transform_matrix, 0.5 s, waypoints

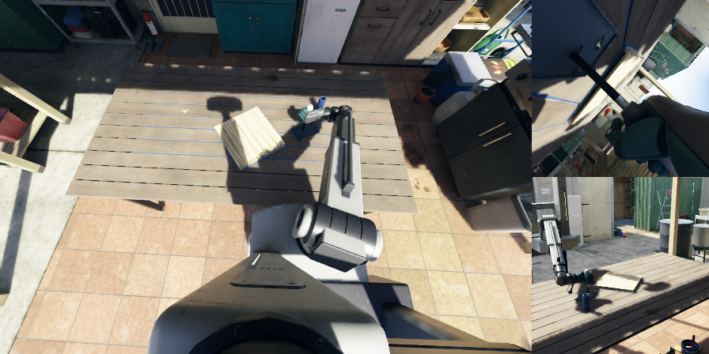R 704 18 126, 71 70 -5, -70 69 -18, 0, tips 35 65 102, 18 32 74, 5 29 74, -9 26 68, -19 27 68. Base. Camera 10 172 884, 36 1 -93, 3 -100 0
matrix: 0.094 -0.698 0.710 0.704 -0.159 0.693 0.703 0.018 -0.983 -0.179 -0.046 0.126; gripper: 0.000; thumb: 0.035 0.065 0.102; index: 0.018 0.032 0.074; middle: 0.005 0.029 0.074; ring: -0.009 0.026 0.068; little: -0.019 0.027 0.068
base: 0.000 0.000 0.000

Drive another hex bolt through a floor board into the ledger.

matrix: 0.186 -0.722 0.667 0.690 -0.272 0.614 0.741 0.032 -0.944 -0.319 -0.082 0.151; thumb: 0.034 0.067 0.100; index: 0.020 0.032 0.074; ring: -0.009 0.027 0.056; little: -0.018 0.028 0.047
